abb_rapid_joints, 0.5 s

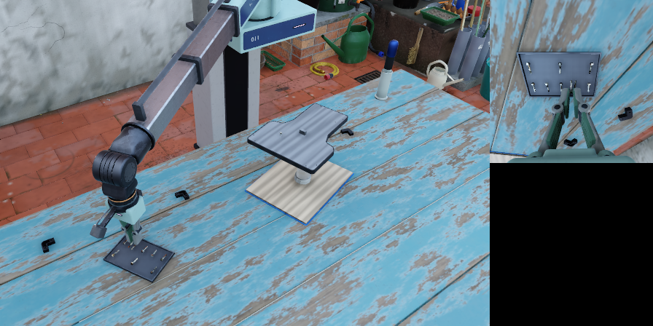R joints 53 83 248 247 0 -84 4, 616 -753 48, -1 2 -100, -84 -54 0, 6. Torso joints 665. Base. Camera 1346 -913 878, -63 43 -65, 56 83 0
MoveAbsJ [53.1,82.8,247.5,247.0,0.1,-84.1,4.5], vmax, fine, tool0;
g_MoveTo 6.4;
Set_torso [665.0];
Set_base [0.0,0.0,0.0];

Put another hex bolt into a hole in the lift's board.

MoveAbsJ [52.9,83.0,244.8,244.3,0.1,-84.4,4.1], vmax, fine, tool0;
g_MoveTo 6.3;
